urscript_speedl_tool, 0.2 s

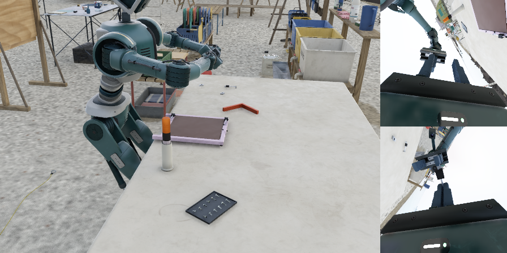R 112 418 1808, 17 3 98, -67 -73 14, 3. L 103 479 1858, -17 1 -99, 70 71 -12, 44. Base. Camera 738, 0 41 91, 100 -1 0

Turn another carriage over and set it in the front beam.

speedl(in_tool([-0.092, 0.099, 0.110, -0.07, -0.06, -0.08]), a=5) # right
rq_move(255) # right
speedl(in_tool([-0.131, -0.130, -0.091, 0.00, 0.00, 0.00]), a=5) # left
rq_move(153) # left
set_base([0.000, 0.000, 0.00])
